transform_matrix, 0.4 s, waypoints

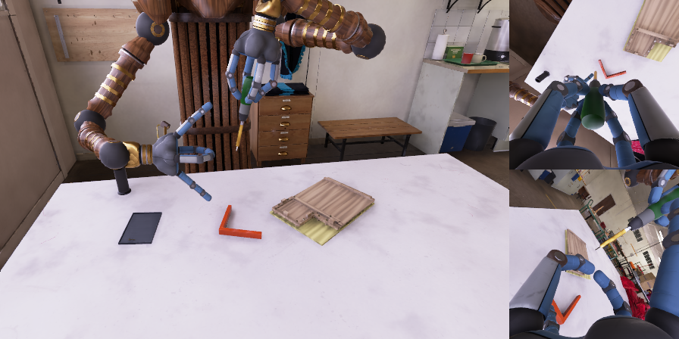R 606 -61 215, -4 99 -9, 98 6 21, 4, tips 0 -12 162, 146 0 157, 0 12 162, -145 0 159. L 596 47 391, -1 -23 -97, -3 97 -23, 30, tips 0 25 178, 25 0 178, 0 -24 178, -24 0 178. Base. Camera 1467 -108 629, -86 18 -48, 19 98 1
right matrix: -0.211 0.977 -0.041 0.606 0.081 0.060 0.995 -0.061 0.974 0.206 -0.091 0.215; gripper: 0.004; thumb: 0.000 -0.012 0.162; index: 0.146 0.000 0.157; middle: 0.000 0.012 0.162; ring: -0.145 0.000 0.159
left matrix: -1.000 -0.031 -0.005 0.596 -0.029 0.973 -0.229 0.047 0.012 -0.229 -0.973 0.391; gripper: 0.030; thumb: 0.000 0.025 0.178; index: 0.025 0.000 0.178; middle: 0.000 -0.024 0.178; ring: -0.024 0.000 0.178
base: 0.000 0.000 0.000

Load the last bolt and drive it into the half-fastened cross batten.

right matrix: -0.658 0.749 -0.077 0.620 0.217 0.287 0.933 -0.095 0.721 0.597 -0.351 0.195; gripper: 0.003; thumb: 0.000 -0.011 0.162; index: 0.145 0.000 0.157; middle: 0.000 0.011 0.162; ring: -0.146 0.000 0.158
left matrix: -0.999 -0.035 -0.009 0.580 -0.032 0.970 -0.240 0.121 0.017 -0.240 -0.971 0.361; gripper: 0.014; thumb: 0.003 -0.001 0.162; index: -0.016 -0.001 0.149; middle: 0.000 0.016 0.149; ring: 0.010 -0.001 0.156
